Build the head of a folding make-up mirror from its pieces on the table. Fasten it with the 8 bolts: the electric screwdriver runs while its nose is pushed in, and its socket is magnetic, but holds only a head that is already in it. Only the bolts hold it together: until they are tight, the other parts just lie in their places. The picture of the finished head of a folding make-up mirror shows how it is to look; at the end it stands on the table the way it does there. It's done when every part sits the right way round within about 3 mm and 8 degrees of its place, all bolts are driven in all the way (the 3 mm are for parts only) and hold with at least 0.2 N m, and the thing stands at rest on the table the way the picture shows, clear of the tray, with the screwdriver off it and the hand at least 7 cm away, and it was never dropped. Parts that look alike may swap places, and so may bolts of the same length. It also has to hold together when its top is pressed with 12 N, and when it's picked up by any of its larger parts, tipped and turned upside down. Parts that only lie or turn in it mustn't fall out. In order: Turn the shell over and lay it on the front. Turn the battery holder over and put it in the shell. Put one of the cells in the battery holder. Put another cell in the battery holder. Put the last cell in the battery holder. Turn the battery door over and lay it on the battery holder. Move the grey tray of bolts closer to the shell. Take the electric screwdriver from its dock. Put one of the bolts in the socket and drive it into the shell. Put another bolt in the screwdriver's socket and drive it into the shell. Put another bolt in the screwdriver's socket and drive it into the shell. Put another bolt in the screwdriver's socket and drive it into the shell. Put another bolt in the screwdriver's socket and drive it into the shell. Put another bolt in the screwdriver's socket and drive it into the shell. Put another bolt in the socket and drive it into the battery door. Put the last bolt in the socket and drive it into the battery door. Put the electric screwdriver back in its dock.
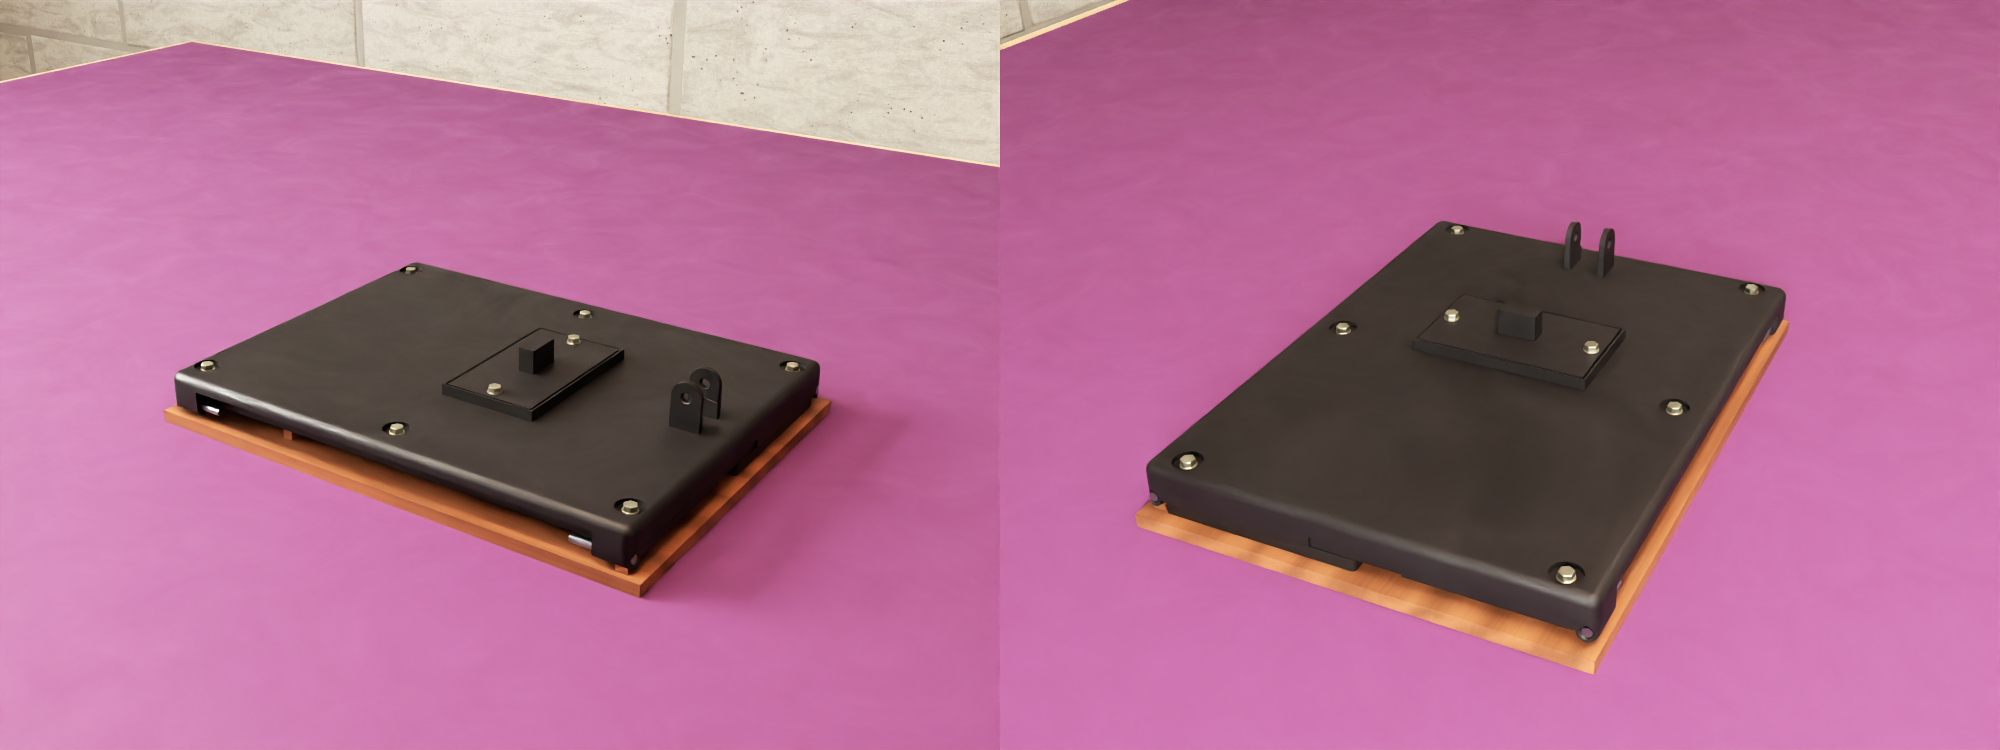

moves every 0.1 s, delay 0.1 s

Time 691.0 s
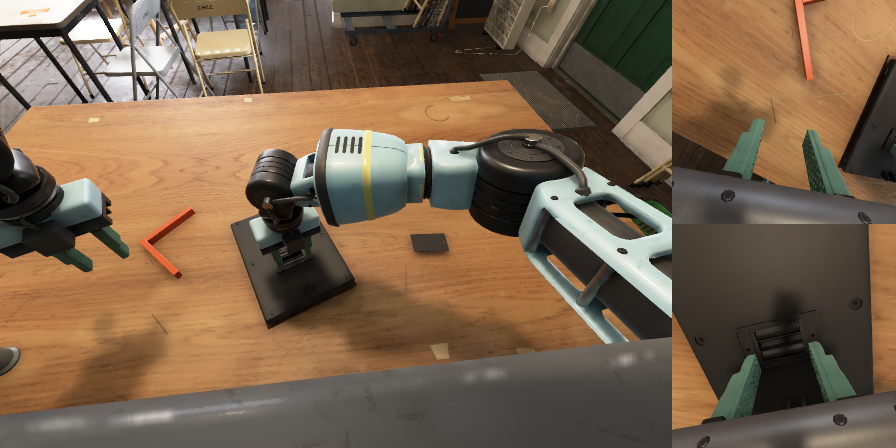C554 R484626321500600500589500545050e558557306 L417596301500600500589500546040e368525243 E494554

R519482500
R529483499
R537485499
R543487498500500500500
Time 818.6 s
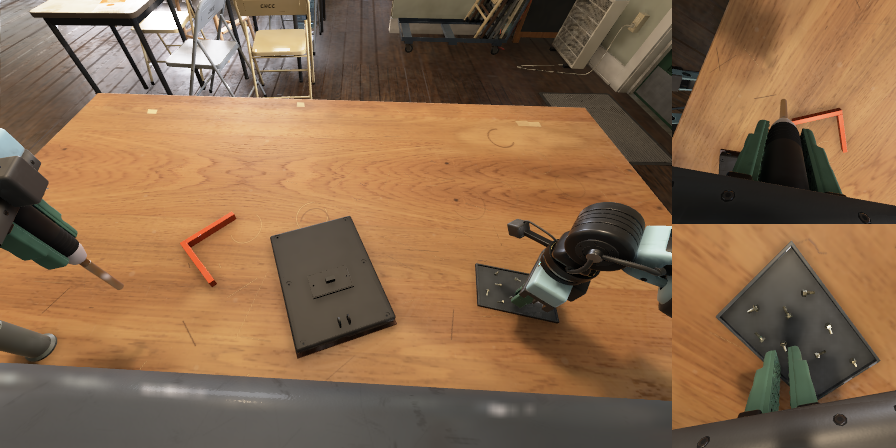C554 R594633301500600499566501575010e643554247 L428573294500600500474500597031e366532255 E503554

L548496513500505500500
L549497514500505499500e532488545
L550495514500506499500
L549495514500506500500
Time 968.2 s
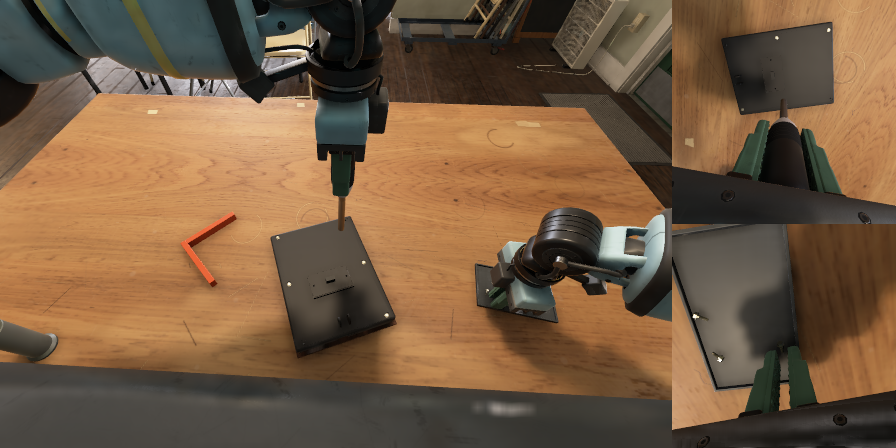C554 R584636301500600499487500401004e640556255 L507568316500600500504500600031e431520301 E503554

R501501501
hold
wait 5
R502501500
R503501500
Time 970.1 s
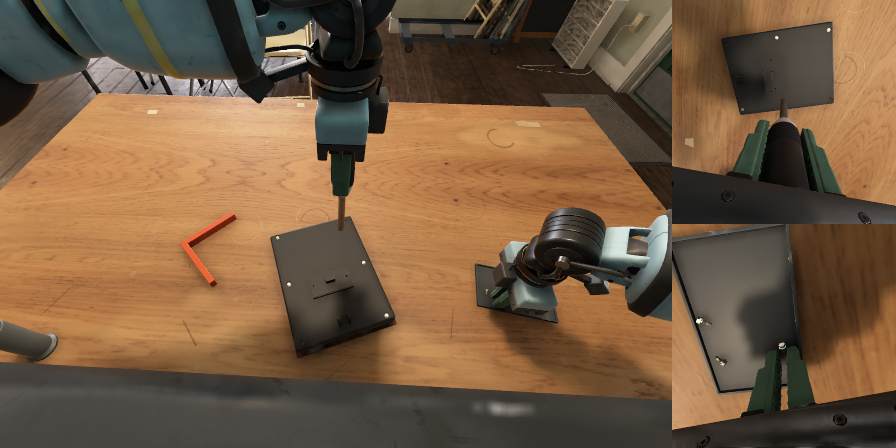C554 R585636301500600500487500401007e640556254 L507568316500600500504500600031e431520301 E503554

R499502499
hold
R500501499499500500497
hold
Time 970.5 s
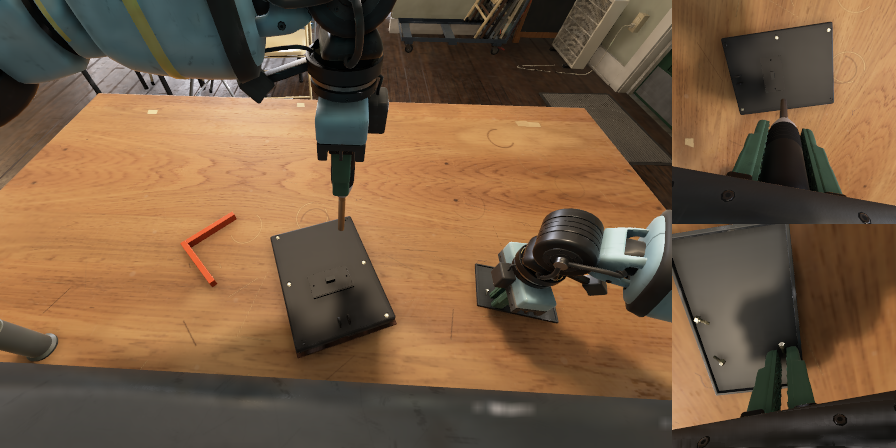C554 R585637301500600499487499401002e640556254 L507568316500600500504500600031e431520301 E503554

R500500500500500500504
R500500500
hold
hold
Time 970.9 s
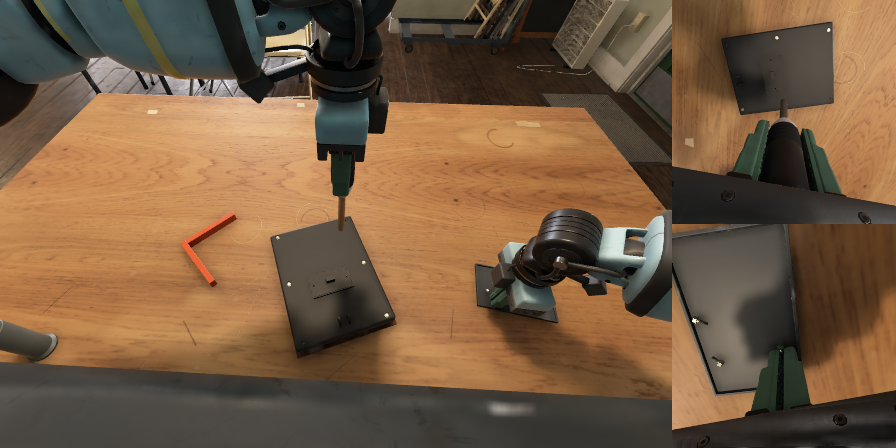C554 R585637301500600499487499401003e640556254 L507568316500600500504500600031e431520301 E503554

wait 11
R501500499
R502500499
R502501500
R501502500
hold
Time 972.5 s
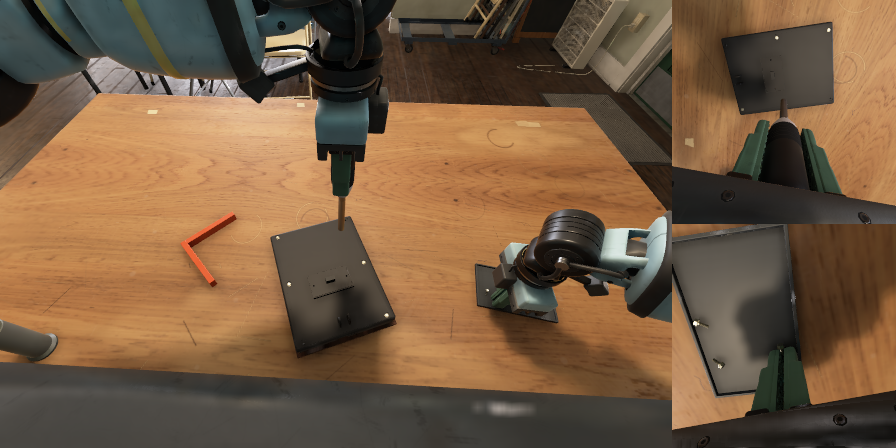C554 R585637301500600499487499401003e640556254 L507568316500600500504500600031e431520301 E503554

hold
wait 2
R500502500500500500497
Re500497502
hold
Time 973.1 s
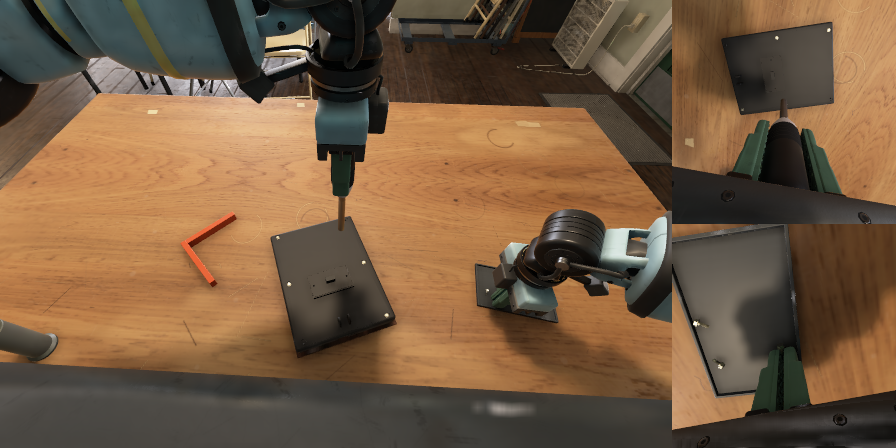C554 R585637301500600500487500401002e640555254 L507568316500600500504500600031e431520302 E503554

R500502499500500500507
hold
hold
hold
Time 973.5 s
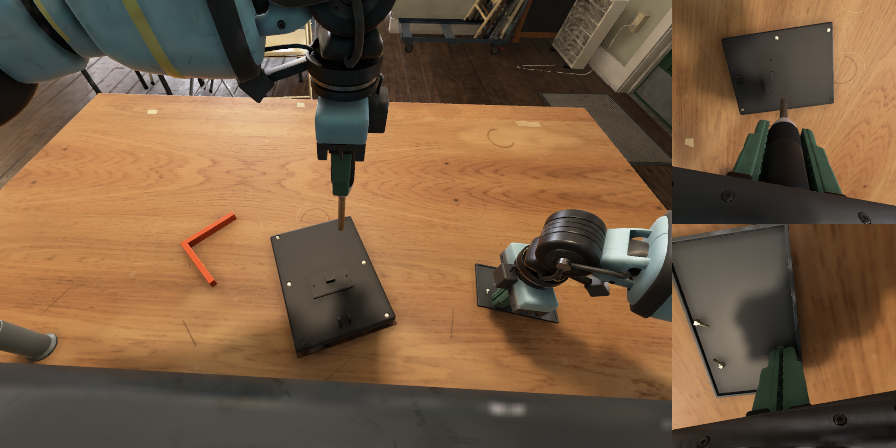C554 R585637301500600500487500401002e640555254 L507568316500600500504500600031e431520301 E503554

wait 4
R500501499
R500498499
R501490499
R501479500
R500469500500498500500
R498462501499496501500
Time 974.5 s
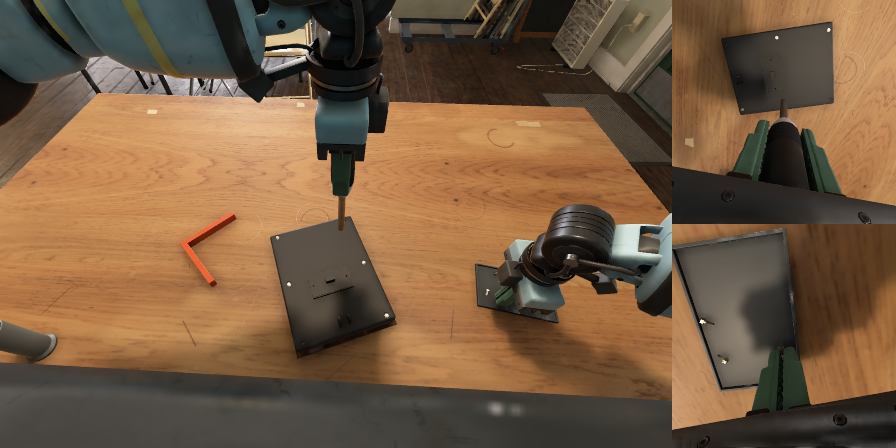C554 R586630301500600500488500401002e642552252 L507568316500600500504500600031e431520301 E503554

R495469502499489505500
R492482503500481509500
R490492504501476511500
R488496504502473512500e501497498
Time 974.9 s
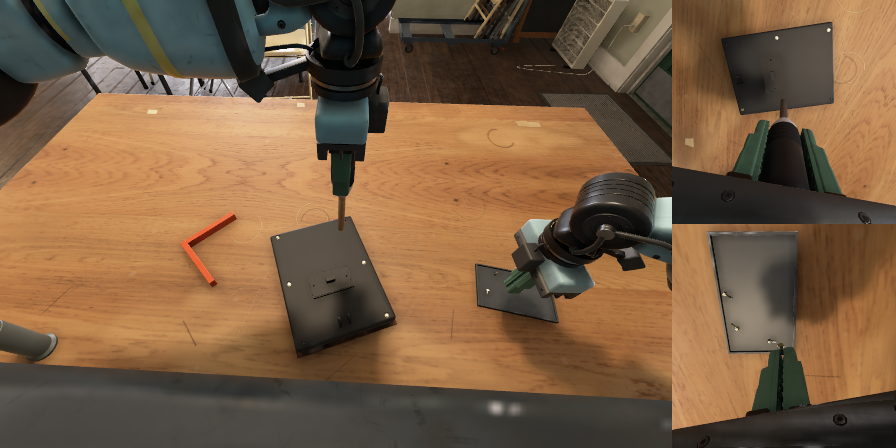C554 R583619302491600498509499400002e643549250 L507568316500600500504500600031e431520301 E503554

R487497504504472513500
R487497504505472513500
R488498504506473513500
R489496505507473514500
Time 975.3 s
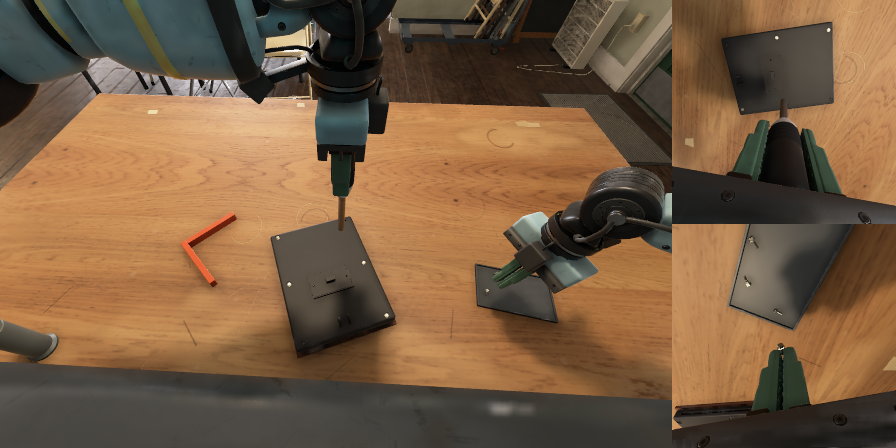C554 R578618303475597496544508411002e643549250 L507568316500600500504500600031e431520301 E503554

R489496505509473514500
R488496504510474513500
R488496504511475513500
R488496505512475514500
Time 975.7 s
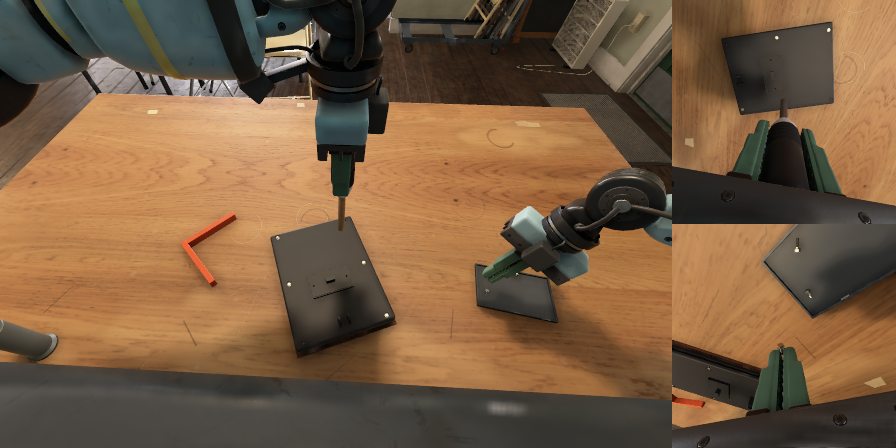C554 R572616306455589494574533441002e643552249 L507568316500600500504500600031e431520301 E503554

R489496505514476515500
R488496504515477515500
R489496504516477514500
R488495504517478514500e498505503
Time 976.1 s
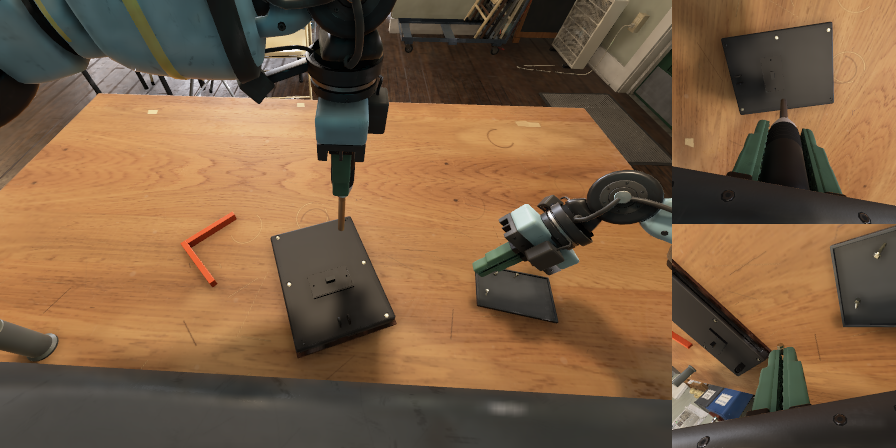C554 R567614308438578492578559480002e642555250 L507568316500600500504500600031e431520301 E503554

R489495504518479514500
R490495504519480515500
R489495504519481515500
R489496505520482515500
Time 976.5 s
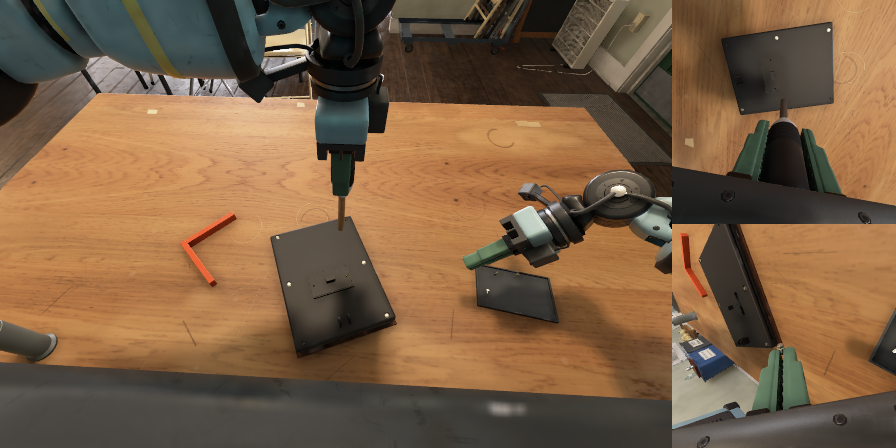C554 R562612310425565490562575521002e641559251 L507568316500600500504500600031e431520301 E503554

R489496505521484515500
R490495504522485515500
R490494504523485515500
R489495504524486515500
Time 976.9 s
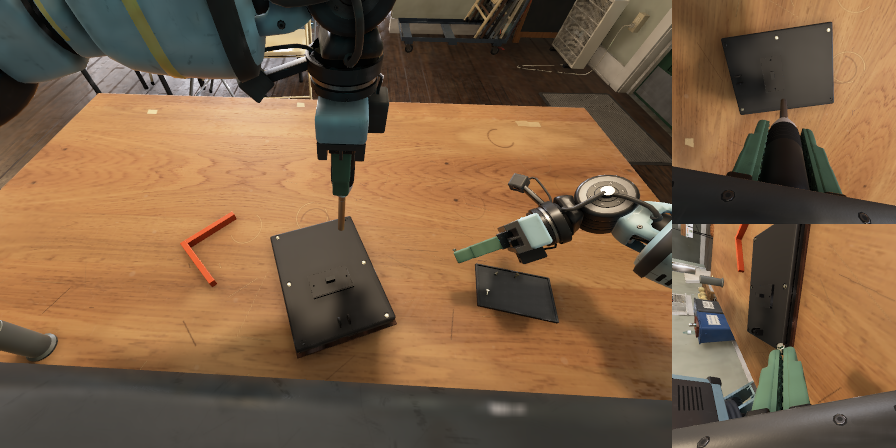C554 R557609312414550489535573558002e639565251 L507568316500600500504500600031e431520301 E503554

R489495504524488516500
R490495505525490516500
R490495505525491516500
R490494505525492515500
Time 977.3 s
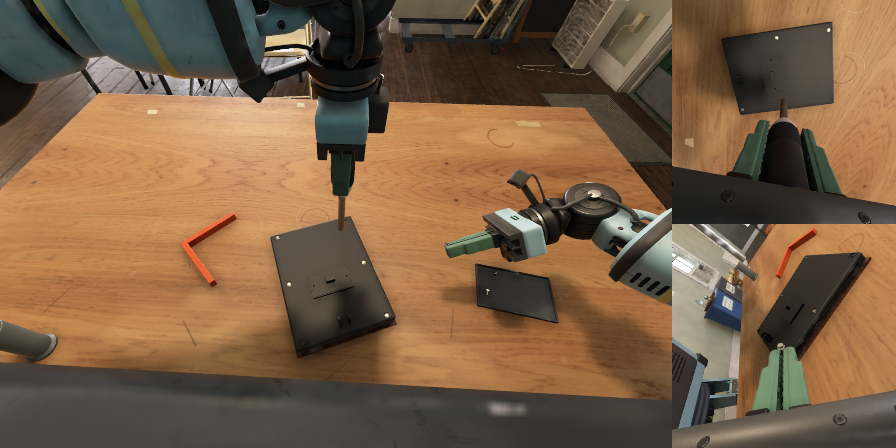C554 R553607314406532488506551586002e635574252 L507568316500600500504500600031e431520301 E503554

R490494505526493515500
R490495504526494515500
R492496503522496514500e489514502
R494496502517497510500
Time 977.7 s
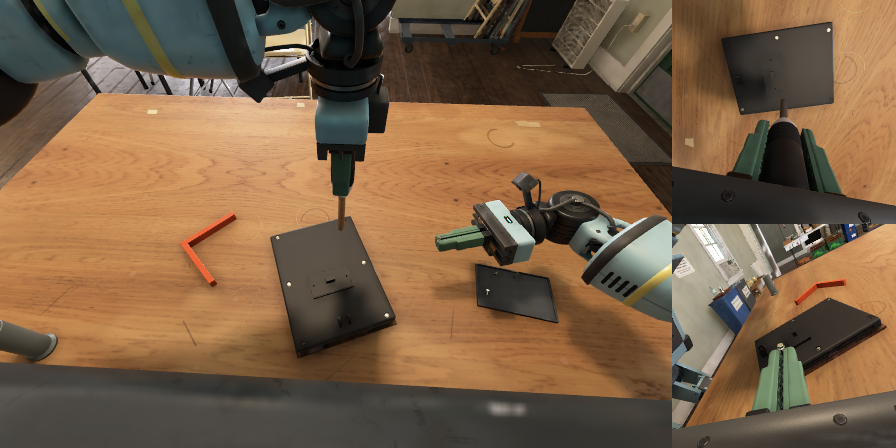C554 R548605316402514487489514598002e630581253 L507568316500600500504500600031e431520301 E503554

R497497501510498506500
hold
R500500500
hold
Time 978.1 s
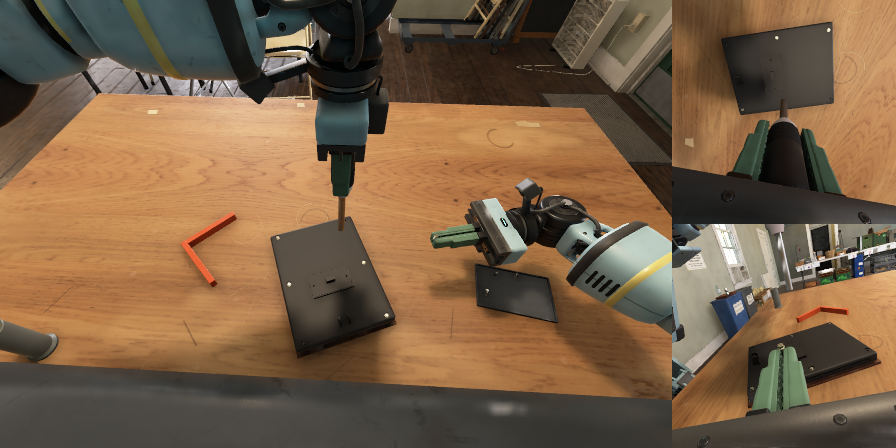C554 R547604316401508486486501599002e628583253 L507568316500600500504500600031e431520301 E503554

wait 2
L503500500
R500500500501500500500 L506500500
L511500500
L515500501
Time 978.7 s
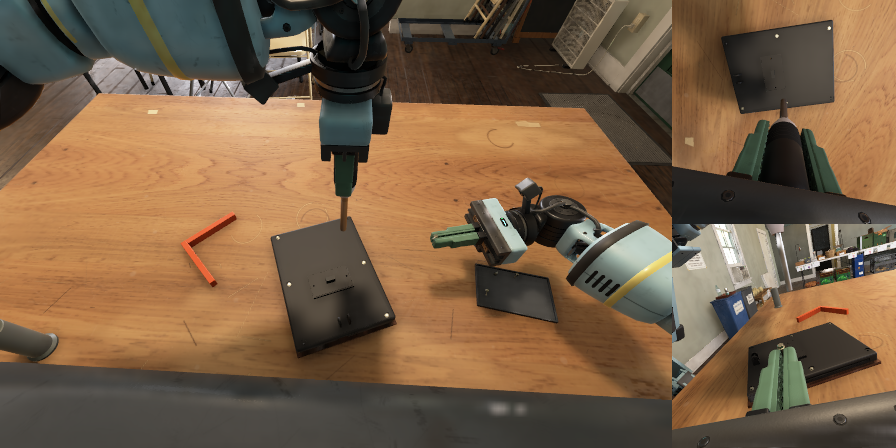C554 R547604316401508486486500599002e628583254 L508568316500600500504500600031e433520302 E503554

L518500502
L521500502
L522500501
L521500501
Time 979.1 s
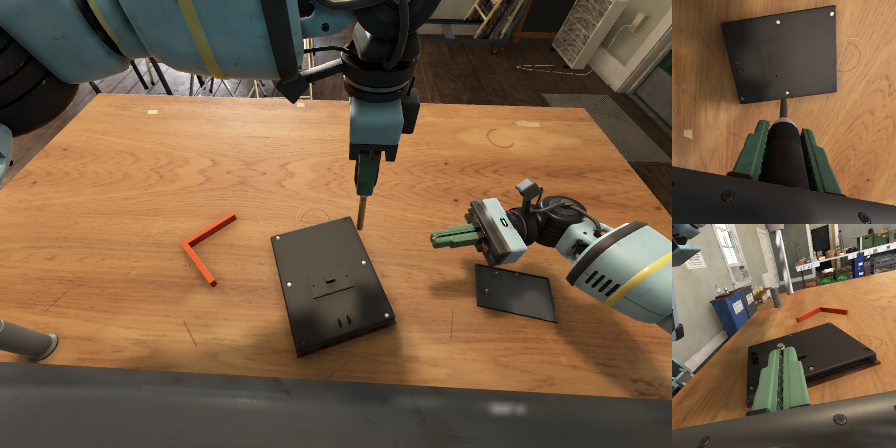C554 R547604316401508486486500599002e628583253 L516569317499600500504500600031e441521302 E503554

R498500500 L519500502
R496500499 L517500502
R492501498 L515501501
R488501498 L514501500
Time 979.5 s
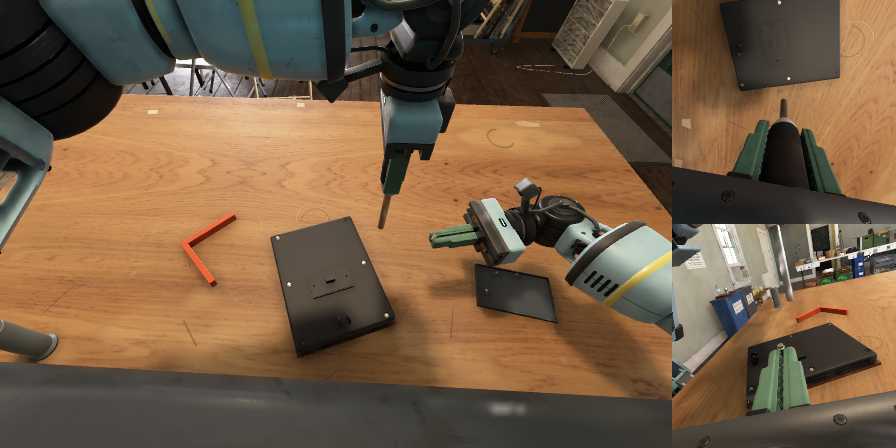C554 R546604316401508486486500599002e628583254 L524569318499600500504500600031e449521302 E503554

R483501498 L513502500
R480501498 L511503500
R480502498 L510503500
R483502499 L508502501
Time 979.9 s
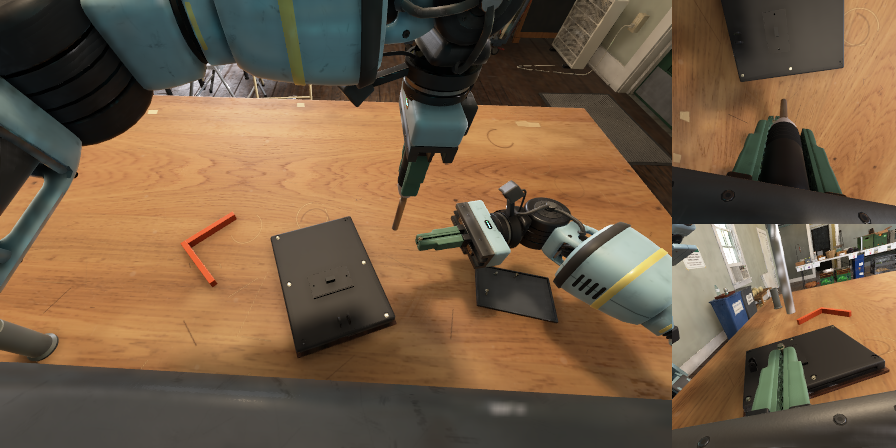C554 R539605315401508486486500599002e626585255 L530570318499600500504500600031e455522301 E503554

R488501499 L506501500
R493500499 L503500500
R497500499
hold
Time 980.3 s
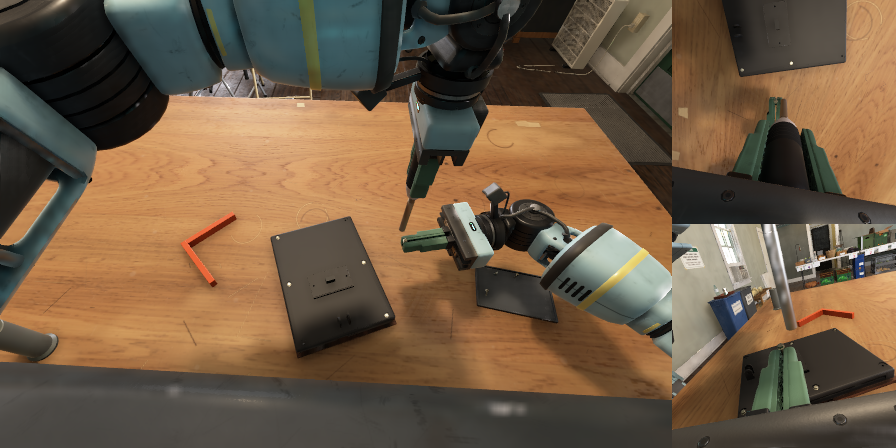C554 R534605315401508486486500599002e624587256 L533571318500600500504500600031e458522301 E503554

hold
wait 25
L501501499
L503503496
L503505493
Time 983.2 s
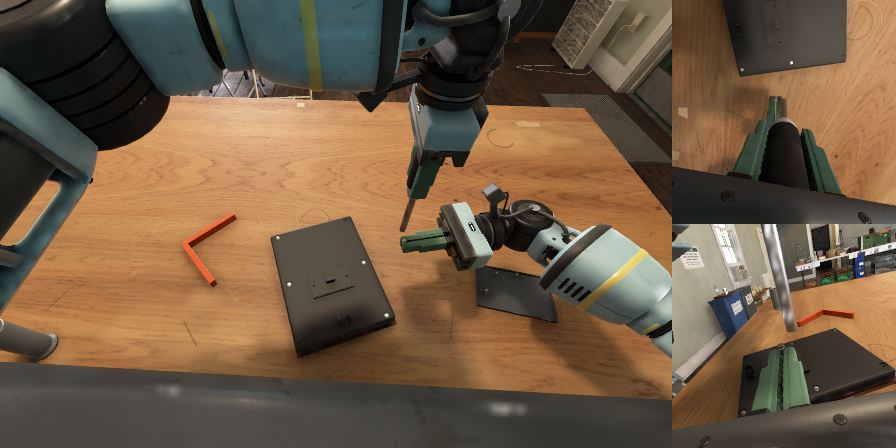C554 R534605315401508486486500599002e624587256 L533572318500600500504500600031e458523301 E503554

L503505493
L502505495
L501504497
L500502499
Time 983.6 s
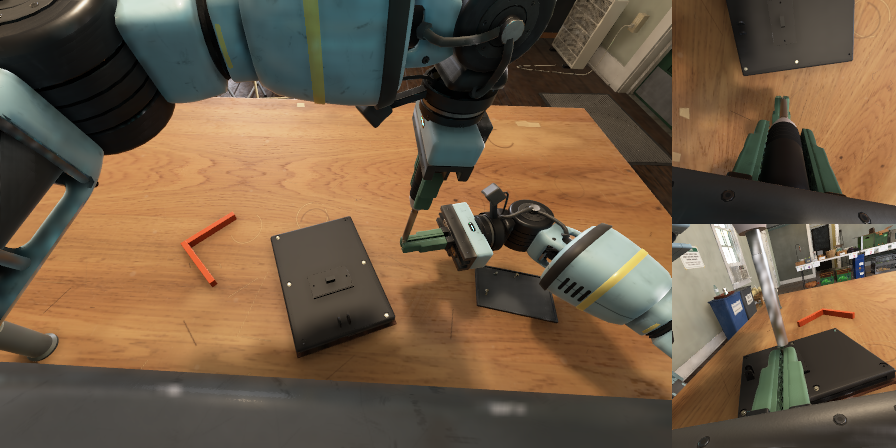C554 R534606315401508486486500599002e624587256 L534574315500600500504500600031e459524301 E503554

L500501499
L500501498
L500501497
hold
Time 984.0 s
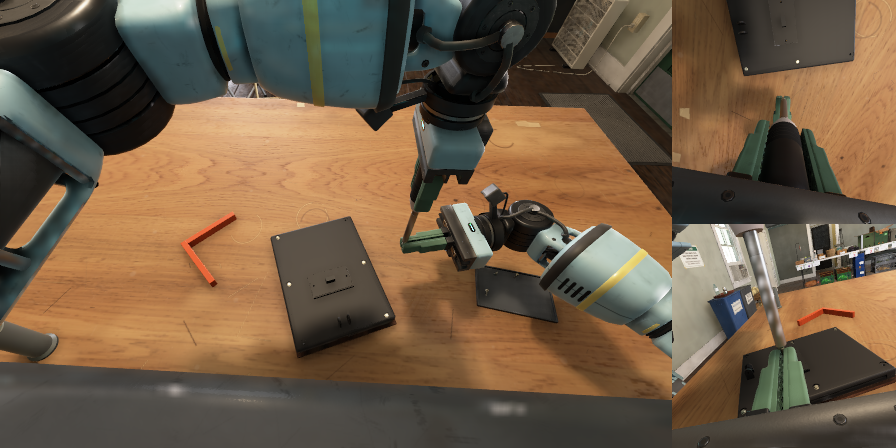C554 R534606315401508486486500599002e624587256 L534574315500600500504500600031e459524301 E503554

L500502500
hold
L500503501
L500504501
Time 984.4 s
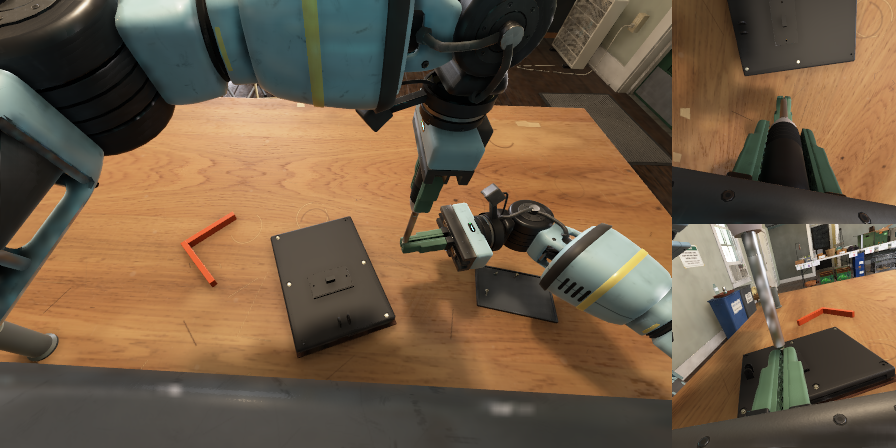C554 R534606315401509486486500599002e624587256 L534575315500600500504500600031e459524301 E503554

L500505500
L499506500
L499506500
L499505500
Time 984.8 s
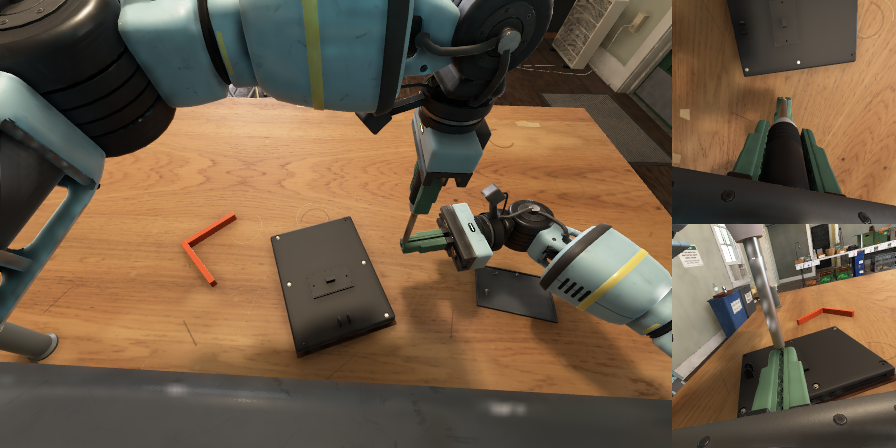C554 R534606315401509486486500599002e624587256 L534576315499600500504500600031e458524301 E503554

hold
hold
hold
L499502500
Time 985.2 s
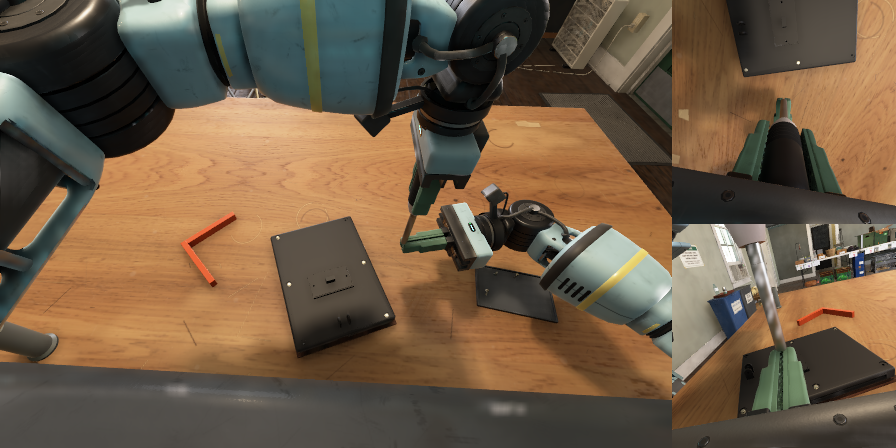C554 R534606315401508486486500599002e624587256 L534576315500600500504500600031e458524301 E503554

L499499500
L500498500
hold
hold
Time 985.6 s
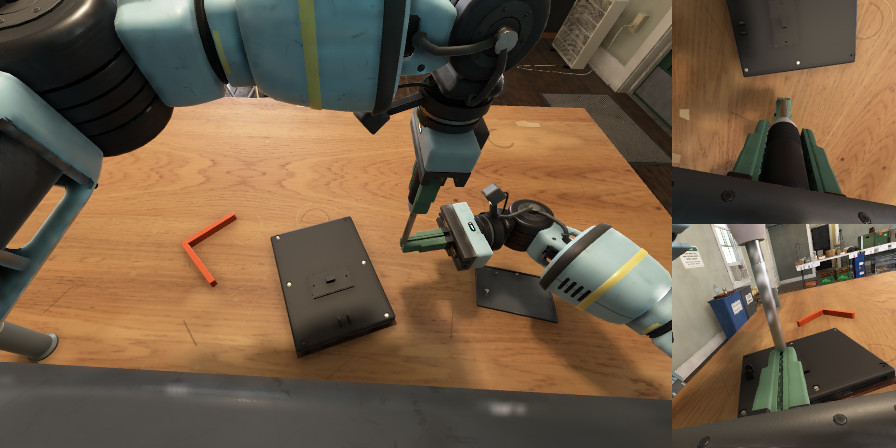C554 R534605315401508486486500599001e624587256 L534575315500600500504500600031e458524301 E503554

hold
hold
hold
hold
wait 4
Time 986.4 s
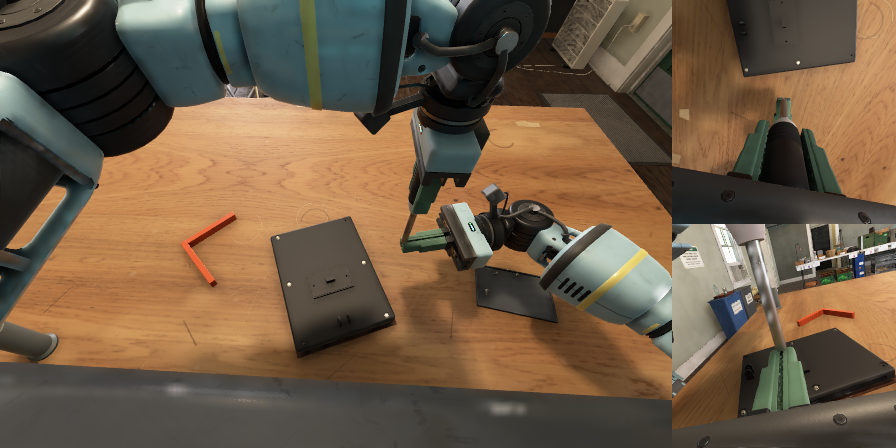C554 R534605315401508486486500599001e624587256 L534575315500600500504500600031e458524301 E503554

hold
hold
hold
hold
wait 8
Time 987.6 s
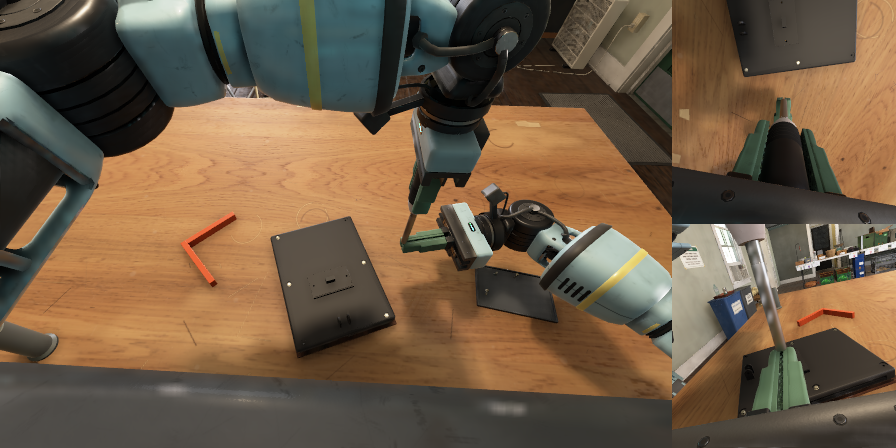C554 R534605315401508486486500599001e624587256 L534575315500600500504500600031e458524301 E503554

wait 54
R500499500500500500514
R500499500500500500508
hold
hold
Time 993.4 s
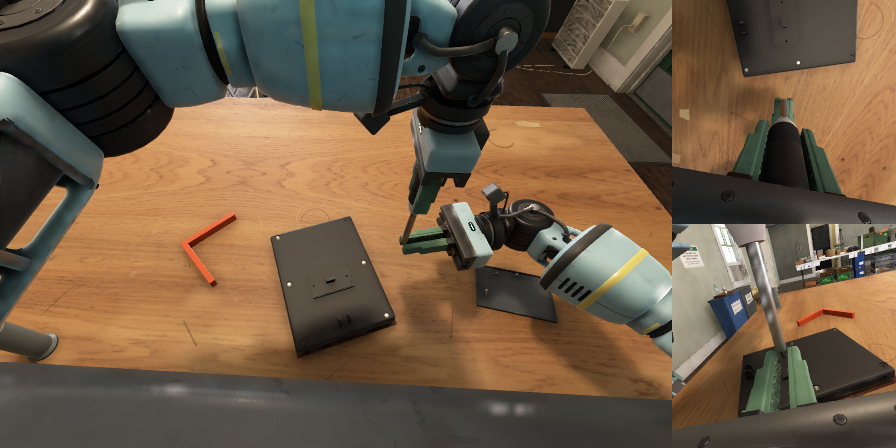C554 R534605315401508486486500599009e624587256 L534576315500600500504500600031e458524301 E503554

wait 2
L500499500
L500497499
R501500500 L499495500
R504500500 L497494503
R508500500 L494495507
R514499501 L489499513
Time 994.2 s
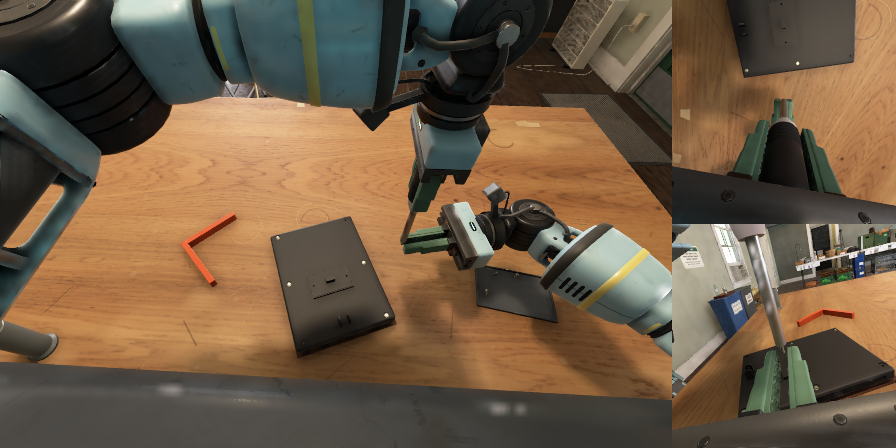C554 R535605315401508486486500599009e625586255 L533574316500600500504500600031e457523301 E503554

R519499502498501499500 L484504520
R521500502495501495500 L477512529
R520502500491502491500 L473517535
R518504499487503487500 L472520538
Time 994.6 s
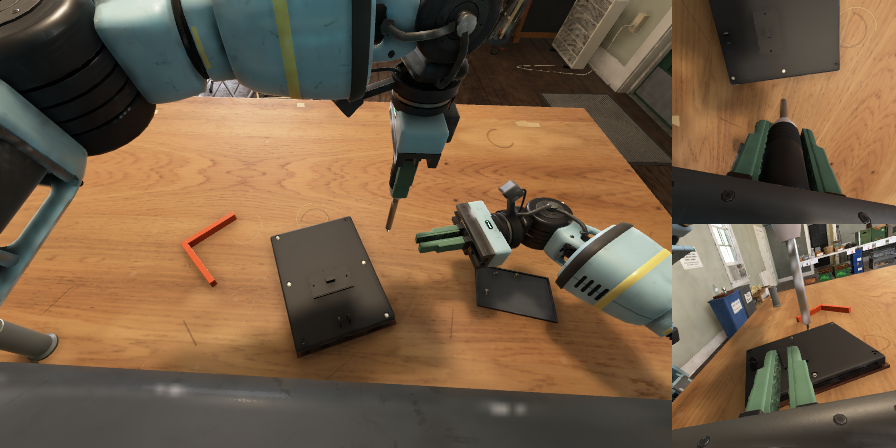C554 R543605316402513487488506599009e629582253 L524578326500600500504500600031e450527303 E503554

R517506496483505483500 L473521536
R516507495481506480500 L474520533
R515508494480508478500 L477520529
R515508494480510478500 L483522523
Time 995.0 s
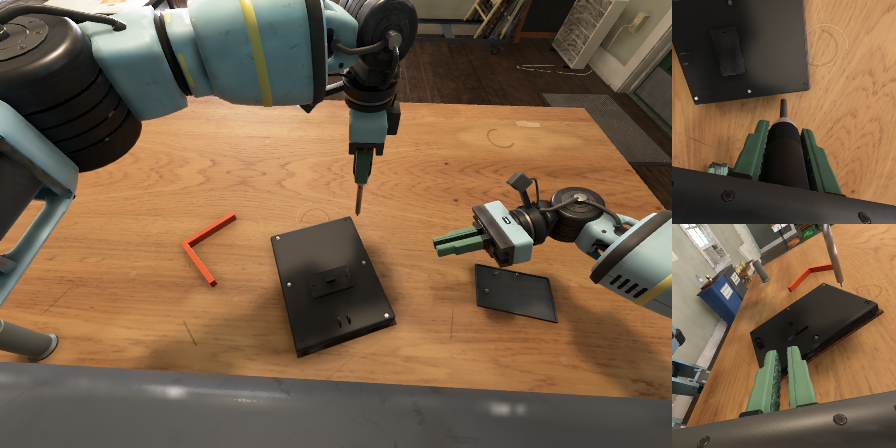C554 R550608314407536489501533594009e636572252 L513587341500600500504500600031e445533304 E503554

R516508494480512479500 L489523515
R516508495481513479500e509476500 L495520508
R516508495482515478500 L498515503
R517507495484516478500 L500508501
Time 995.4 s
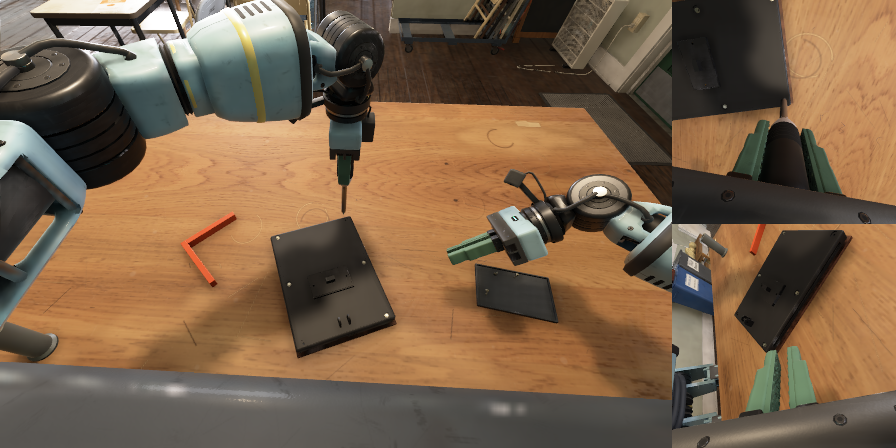C554 R557612311422562490533554578009e640562252 L508596347499600500504500600031e445538304 E503554

R517507494485517479500 L500504500
R517506494486519479500
R517506495487521479500
R517506495489522480500
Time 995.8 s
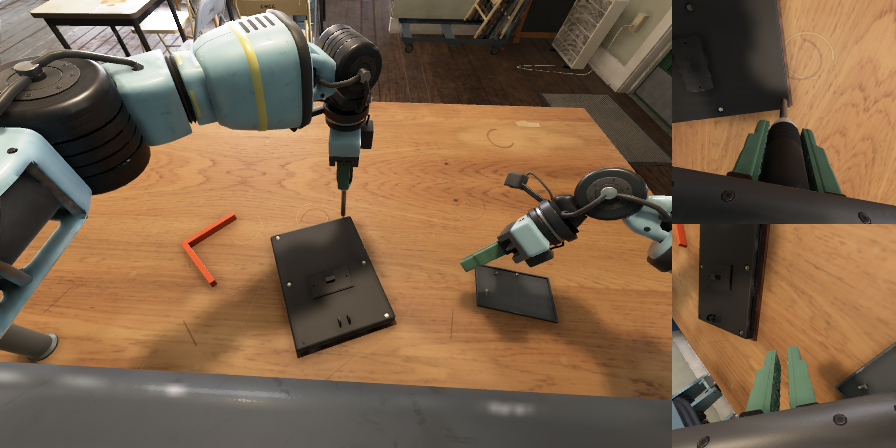C554 R565615309444582493569551551009e641556252 L508599347500600500504500600031e445539304 E503554

R517506494490522480500
R518505494492523480500
R518505494494523480500
R518505494496524480500
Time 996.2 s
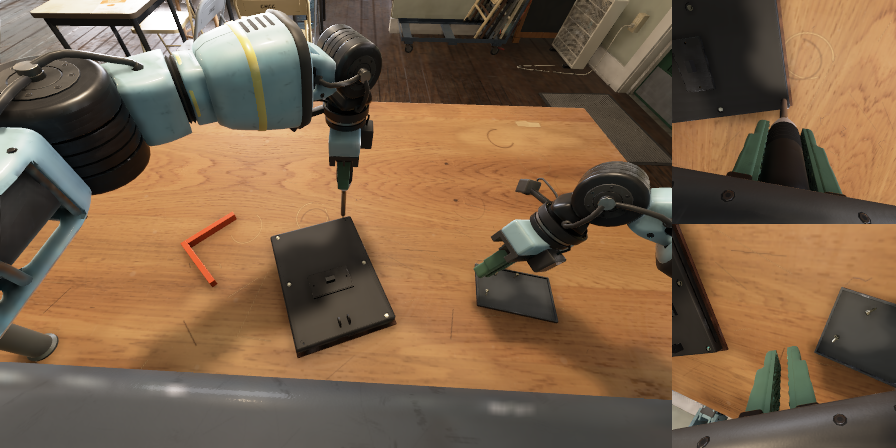C554 R573617307470595497594530517009e641553253 L508598347500600500504500600031e445539304 E503554

R517506495497523481500
R514509496498520485500
R511513497499515488500
R507519498500509492500e496504506
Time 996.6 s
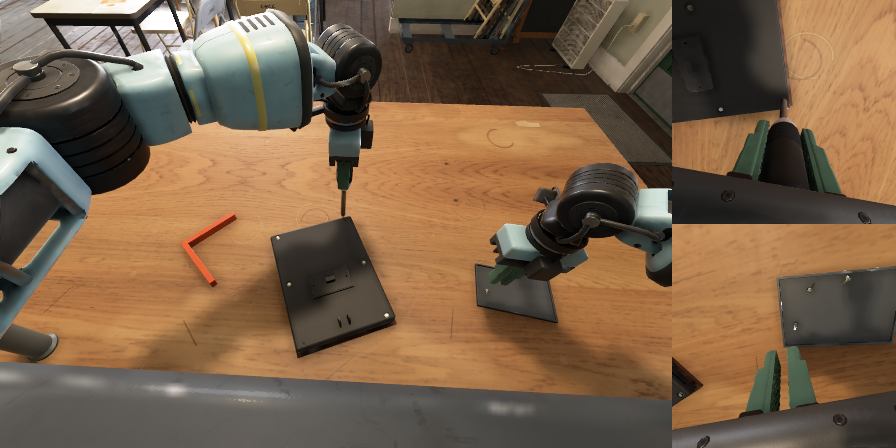C554 R579620305492600499599507488009e640553254 L508598347500600500504500600031e445539304 E503554

R504524499500505496500
R502523499
R500520499
R499514499
